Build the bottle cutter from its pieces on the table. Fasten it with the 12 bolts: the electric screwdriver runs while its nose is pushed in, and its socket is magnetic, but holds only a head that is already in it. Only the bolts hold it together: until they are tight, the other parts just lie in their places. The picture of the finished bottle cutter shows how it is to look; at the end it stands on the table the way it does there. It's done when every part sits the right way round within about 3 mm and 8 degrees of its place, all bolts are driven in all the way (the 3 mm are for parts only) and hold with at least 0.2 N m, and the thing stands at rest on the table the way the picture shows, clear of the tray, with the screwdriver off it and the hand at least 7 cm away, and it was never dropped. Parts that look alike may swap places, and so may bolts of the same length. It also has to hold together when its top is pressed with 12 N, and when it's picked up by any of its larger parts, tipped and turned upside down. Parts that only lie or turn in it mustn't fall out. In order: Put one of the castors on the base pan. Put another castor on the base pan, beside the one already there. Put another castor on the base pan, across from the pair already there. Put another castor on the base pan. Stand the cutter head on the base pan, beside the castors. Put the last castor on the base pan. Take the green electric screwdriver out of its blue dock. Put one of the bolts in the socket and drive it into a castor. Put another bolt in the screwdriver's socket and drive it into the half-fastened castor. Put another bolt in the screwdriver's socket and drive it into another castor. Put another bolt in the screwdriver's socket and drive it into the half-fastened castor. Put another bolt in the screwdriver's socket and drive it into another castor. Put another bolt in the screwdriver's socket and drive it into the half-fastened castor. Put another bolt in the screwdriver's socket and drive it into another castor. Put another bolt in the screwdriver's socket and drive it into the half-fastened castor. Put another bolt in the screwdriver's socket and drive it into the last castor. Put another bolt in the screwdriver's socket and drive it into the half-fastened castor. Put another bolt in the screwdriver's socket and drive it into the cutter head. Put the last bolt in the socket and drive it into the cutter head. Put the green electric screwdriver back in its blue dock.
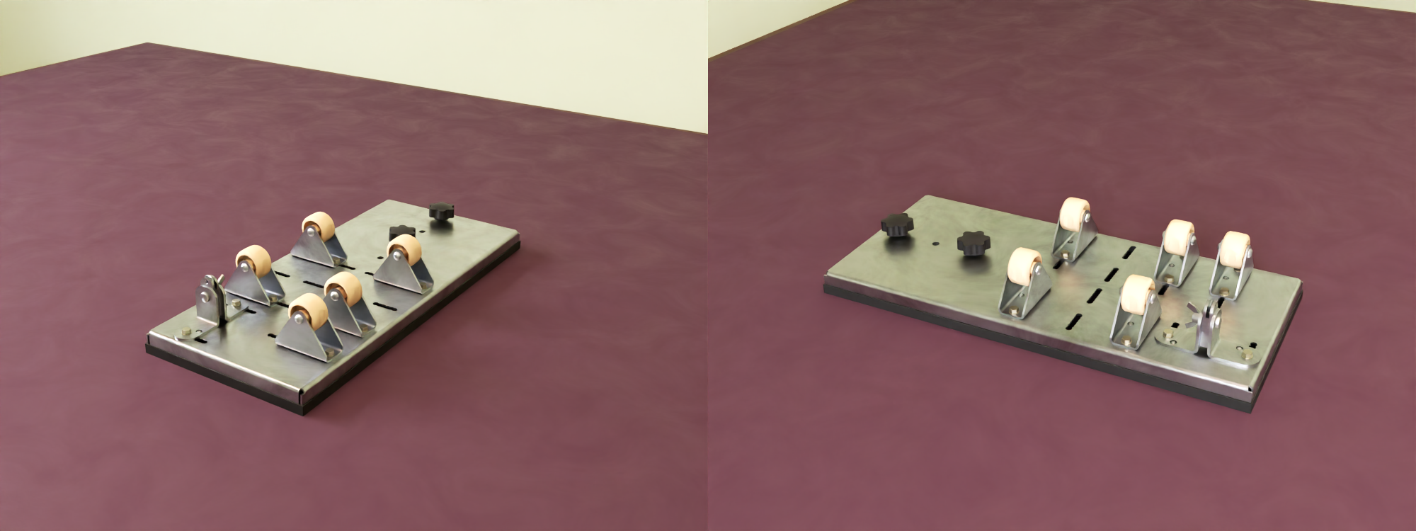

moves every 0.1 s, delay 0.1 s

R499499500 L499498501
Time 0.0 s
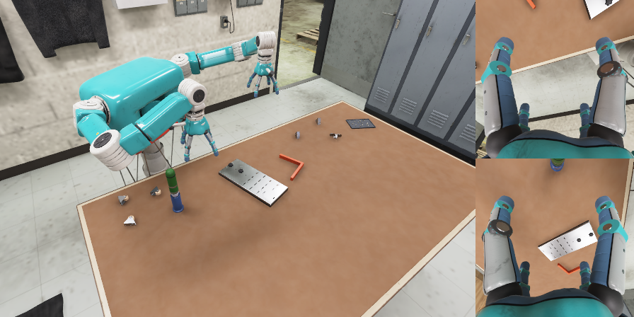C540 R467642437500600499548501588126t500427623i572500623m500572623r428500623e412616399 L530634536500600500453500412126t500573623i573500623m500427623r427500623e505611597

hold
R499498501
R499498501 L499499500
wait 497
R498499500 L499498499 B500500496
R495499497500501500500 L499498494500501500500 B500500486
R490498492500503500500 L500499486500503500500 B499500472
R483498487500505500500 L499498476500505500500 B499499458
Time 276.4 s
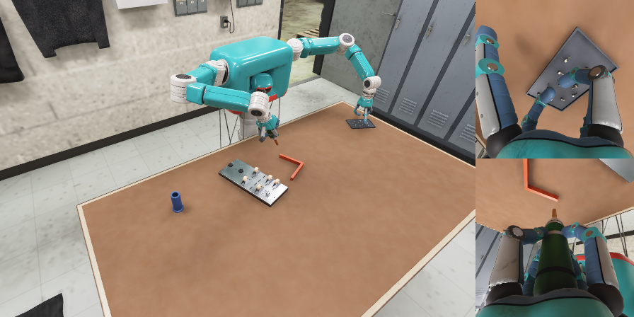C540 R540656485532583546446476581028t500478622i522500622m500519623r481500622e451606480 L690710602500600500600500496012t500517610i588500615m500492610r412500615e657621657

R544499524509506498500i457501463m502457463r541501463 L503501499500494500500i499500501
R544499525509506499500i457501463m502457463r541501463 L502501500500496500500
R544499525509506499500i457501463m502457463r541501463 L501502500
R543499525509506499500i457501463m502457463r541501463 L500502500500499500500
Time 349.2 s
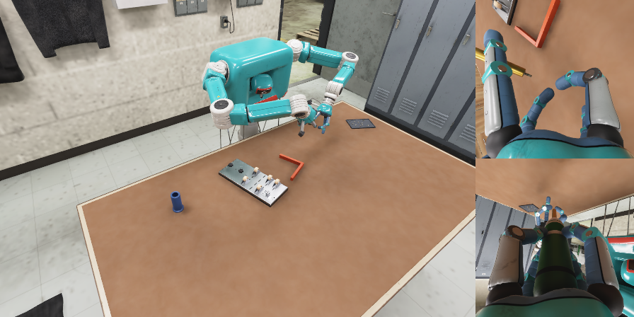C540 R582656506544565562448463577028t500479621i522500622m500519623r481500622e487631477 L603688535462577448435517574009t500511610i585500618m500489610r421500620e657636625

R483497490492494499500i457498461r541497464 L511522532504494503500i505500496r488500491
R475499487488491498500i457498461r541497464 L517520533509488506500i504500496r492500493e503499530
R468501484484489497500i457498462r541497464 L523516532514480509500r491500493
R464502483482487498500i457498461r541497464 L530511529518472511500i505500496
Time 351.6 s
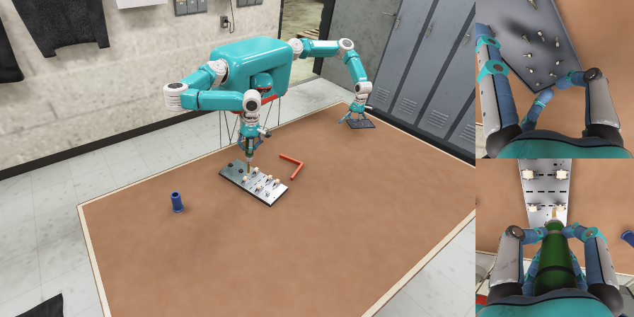C540 R514667468498600498400498493028t500479621i522500622m500519623r481500622e443615481 L675713592500600499534500406010t500511611i591500613m500489611r405500610e658627656

Ri457497461r541497464
R499497501i457497461r541497464 L499498501500500500500
Ri457497461r541497464
Ri457497461r541497464
Ri457497461r541497464
Ri457497461r541497464
Ri457497461r541497464
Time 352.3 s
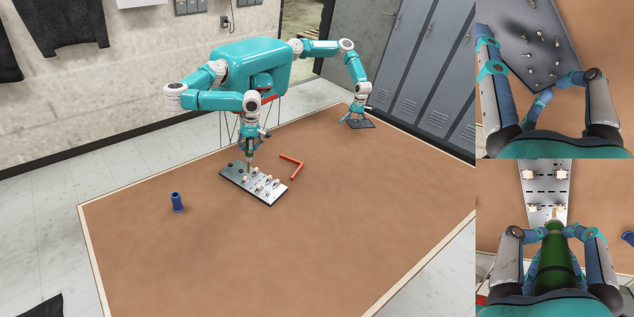C540 R514668468498600498400498494028t500479621i522500622m500519623r481500622e443616481 L675713592500600500534500406010t500511611i591500613m500489611r405500610e658628655

Ri457497461r541497464
Ri457497461r541497464
Ri457497461r541497464
Ri457497461r541497464
Ri457497461r541497464
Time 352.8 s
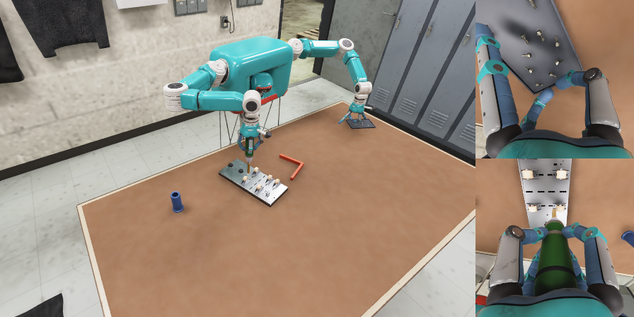C540 R513668468498600498400498494028t500479621i522500622m500519623r481500622e443616481 L675713592500600500534500406010t500511611i591500613m500489611r405500610e658628655

Ri457497461r541497464
Ri457497461r541497464
R500499501i457497461r541497464
R499505501i457497461r541497464
R499510500i457497461m500458464r541497464
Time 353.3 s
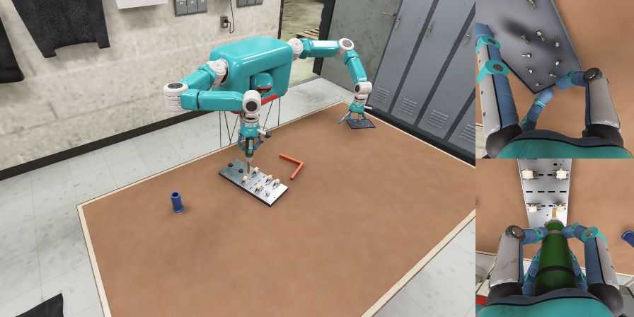C540 R514668468498600498400498494028t500479621i522500622m500519623r481500622e443616481 L675713592500600500534500406010t500511611i591500613m500489611r405500610e658628655

R499511500i457497461r541497464
R499510501i457497461r541497464
R499508502i457497461r541497464
R500505501i457497461r541497464
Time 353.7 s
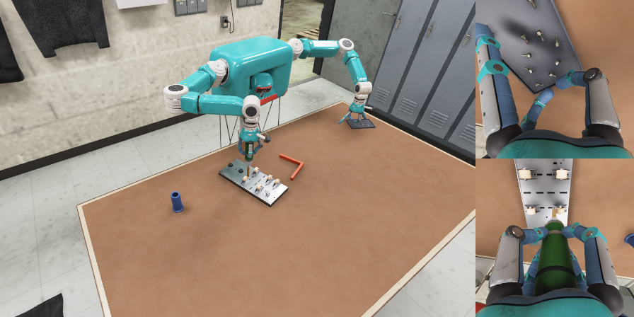C540 R513673468498600498400498494028t500479621i522500622m500519623r481500622e443618481 L675713592500600500534500406010t500511611i591500613m500489611r405500610e658628655

R500502501i457497461r541497464
R499501501i457497461r541497464
R499500501i457497461r541497464
Ri457497461r541497464
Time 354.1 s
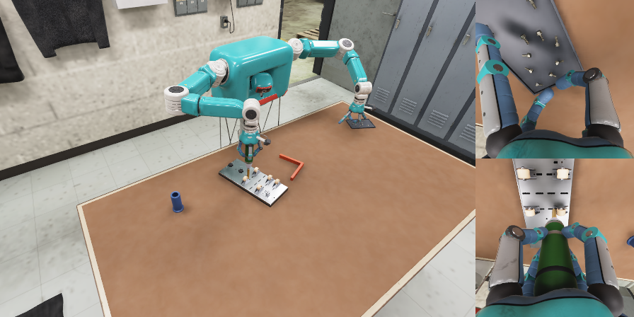C540 R513676468498600498400498494028t500479621i522500622m500519623r481500622e443619481 L675713592500600500534500406010t500511611i591500613m500489611r405500610e658628655

R500499501i457497461r541497464
R500499501i457497461r541497464
R499500501i457497461r541497464
Ri457497461r541497464
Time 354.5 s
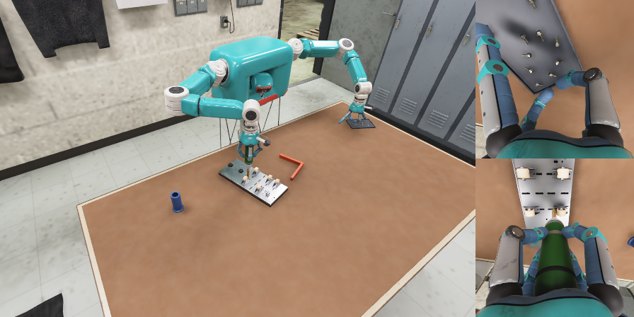C540 R513677468498600498400498494028t500479621i522500622m500519623r481500622e443620481 L675713592500600500534500406010t500511611i591500613m500489611r405500610e658628655

R499499501t500531479i457497461r541497464
Ri457497461r541497464
Ri457497461r541497464
Ri457497461r541497464
Ri457497461r541497464
Ri457497461r541497464
Ri457497461r541497464
Ri457497461r541497464
Ri457497461r541497464
Ri457497461r541497464
Ri457497461r541497464
Ri457497461r541497464
Ri457497461r541497464
Ri457497461r541497464
R500498500i457497461r541497464
R500495500i457497461r541497464
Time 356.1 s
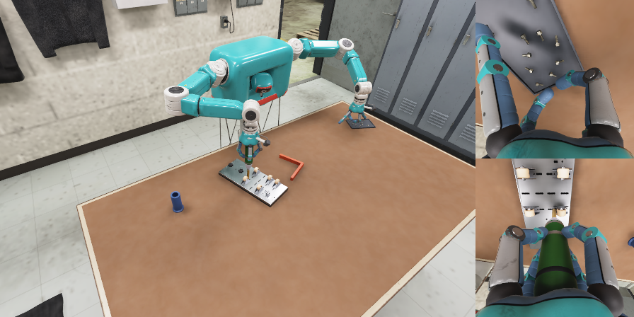C540 R513677468498600498400498494028t500479621i522500622m500519623r481500622e443620481 L675713592500600500534500406010t500511611i591500613m500489611r405500610e658628655

R500493500i457497461r541497464
Ri457497461r541497464
R499495500i457497461r541497464
R499497500i457497461r541497464
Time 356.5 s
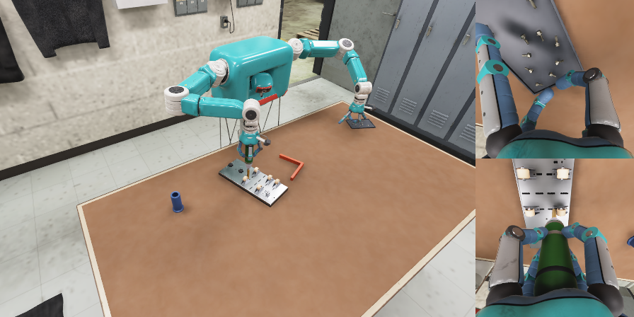C540 R513677468498600498400498493028t500479621i522500622m500519623r481500622e443619481 L675713592500600500534500406010t500511611i591500613m500489611r405500610e658628655

R499499500i457497461r541497464
R500499501i457497461r541497464
R500499501i457497461r541497464
R500499501i457497461r541497464
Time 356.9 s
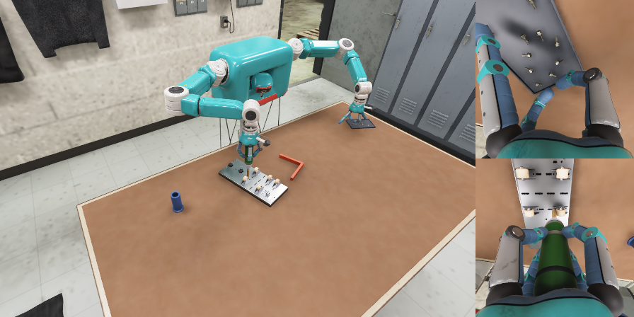C540 R513677468498600498400498494028t500479621i522500622m500519623r481500622e443619481 L675713592500600500534500406010t500511611i591500613m500489611r405500610e658628655

R499500501i457497461r541497464
Ri457497461r541497464
Ri457497461r541497464
Ri457497461r541497464
Ri457497461r541497464
Ri457497461r541497464
R500498501i457497461r541497464
R500501501i457497461r541497464
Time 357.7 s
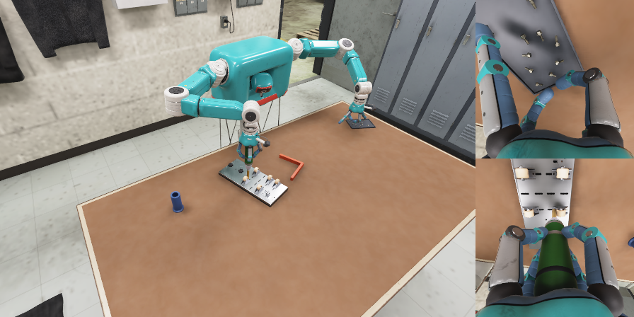C540 R513678468498600498400498494028t500479621i522500622m500519623r481500622e443620481 L675713592500600500534500406010t500511611i591500613m500489611r405500610e658628655

R500503501i457497461r541497464
R499504501i457497461r541497464
R499505501i457497461r541497464
Ri457497461r541497464
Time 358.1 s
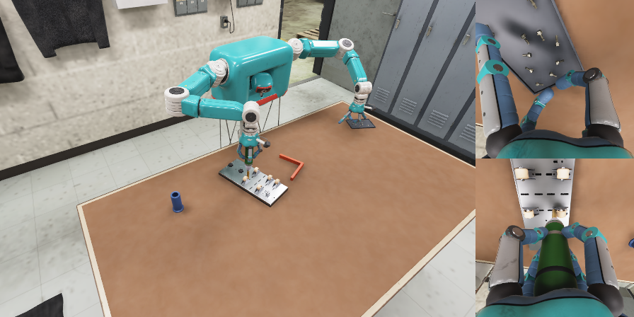C540 R513679468498600498400498494028t500479621i522500622m500519623r481500622e443621481 L675713592500600499534500406010t500511611i591500613m500489611r405500610e658628655

R499503501i457497461r541497465
R499504501i457497461r541497465
Ri457497461r541497464
R499504500i457497461r541497464
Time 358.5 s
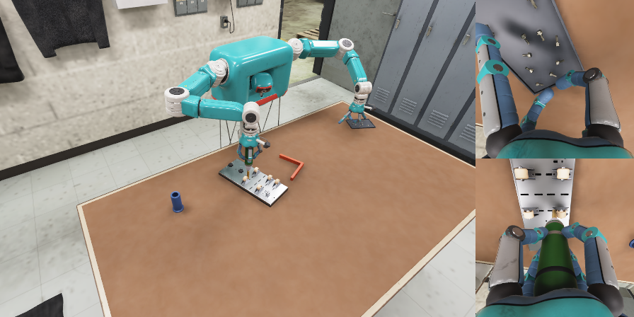C540 R513680468498600498400498494028t500479621i522500622m500519623r481500622e443621481 L675713592500600499534500406010t500511611i591500613m500489611r405500610e658628655

R499504500i457497461r541497464
R499505501i457497461r541497465
Ri457497461r541497465
Ri457497461r541497464
